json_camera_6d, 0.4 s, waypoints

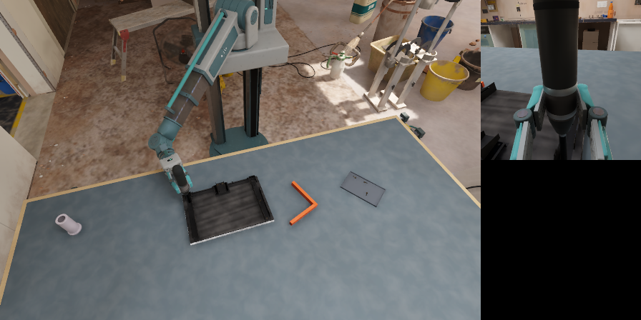R -200 90 915, 51 68 -53, -86 42 -30, 34. Base. Camera 909, -3 -61 -79
{"arm": {"position": [-0.200, 0.090, 0.915], "rotation": [-0.024, -0.606, -0.795, -0.858, 0.421, -0.295], "gripper": 0.034}, "base": [0.000, 0.000, 0.000]}

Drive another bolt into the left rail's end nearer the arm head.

{"arm": {"position": [-0.201, 0.093, 0.918], "rotation": [-0.021, -0.606, -0.795, -0.859, 0.418, -0.296], "gripper": 0.000}, "base": [0.000, 0.000, 0.000]}
